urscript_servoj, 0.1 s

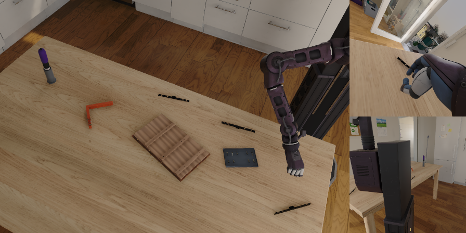R joints 63 82 -102 105 30 -12 52, 437 -344 72, 15 5 -99, 95 28 15, 2, tips 15 29 91, 15 50 91, 5 36 62, -8 34 56, -18 33 50. Torso joints 679. Base. Camera 1055 -902 1208, -62 4 -79, -1 100 6
servoj([1.0967, 1.4381, -1.7793, 1.8368, 0.5243, -0.2114, 0.9013])
rq_move(249)
set_thumb([0.015, 0.029, 0.091])
set_index([0.015, 0.050, 0.091])
set_middle([0.005, 0.036, 0.062])
set_ring([-0.008, 0.034, 0.056])
set_little([-0.018, 0.033, 0.050])
set_torso([0.679])
set_base([0.000, 0.000, 0.0000])

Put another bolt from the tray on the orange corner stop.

servoj([1.0435, 1.4488, -1.7289, 1.8509, 0.4442, -0.2423, 1.0030])
set_little([-0.017, 0.033, 0.050])
set_base([0.000, 0.000, -0.0002])
